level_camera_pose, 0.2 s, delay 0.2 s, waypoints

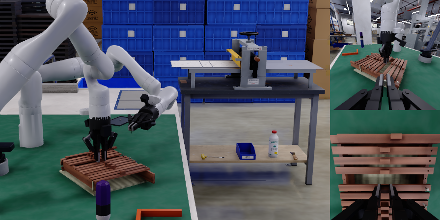R -228 593 1707, -1 100 1, 81 0 59, 17. L -121 543 1901, -44 17 -88, -90 -5 44, 6. Camera 669, 0 24 97, 100 0 0
R443648677499600501581500559017 L470636725456517412410495544006

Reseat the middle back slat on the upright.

R443648677499600501581500559012 L470636725456517412410495544005
